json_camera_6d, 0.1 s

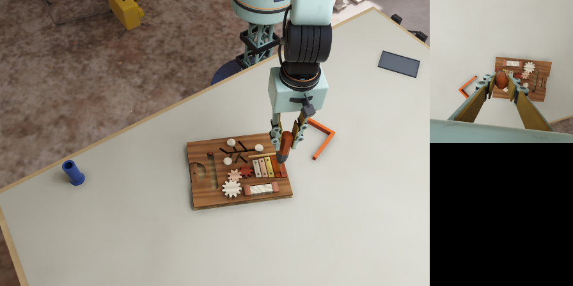R 195 -7 1052, 2 60 80, -100 9 -4, 33. Base. Camera 1103, -1 -55 -83
{"arm": {"position": [0.195, -0.007, 1.052], "rotation": [0.092, 0.798, -0.596, -0.996, 0.085, -0.039], "gripper": 0.033}, "base": [0.000, 0.000, 0.000]}

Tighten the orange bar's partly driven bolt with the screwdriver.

{"arm": {"position": [0.195, -0.008, 1.051], "rotation": [0.093, 0.798, -0.595, -0.995, 0.086, -0.039], "gripper": 0.000}, "base": [0.000, 0.000, 0.000]}
